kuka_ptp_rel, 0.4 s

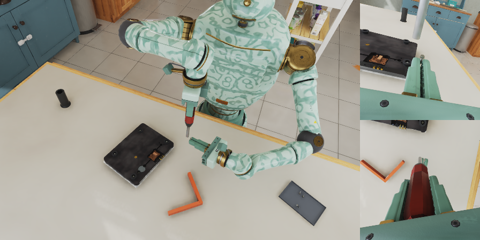R joints 126 19 -86 89 -114 127 108, 496 -54 1065, 0 0 -100, -98 -18 0, 30. L joints 64 31 -66 90 -59 59 -100, 486 -34 873, -20 -97 -12, -98 20 1, 3. Torso joints 211. Base. Camera 1017 98 1671, -59 -21 -78, -39 92 4

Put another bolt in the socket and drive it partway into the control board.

R: PTP_REL {A1 -0.34, A2 -1.52, A3 1.20, A4 1.45, A5 0.21, A6 -0.07, A7 3.24}
R: GRIP(19.6)
L: PTP_REL {A1 -0.33, A2 0.53, A3 0.27, A4 0.48, A5 0.14, A6 0.26, A7 -0.35}
L: GRIP(5.3)
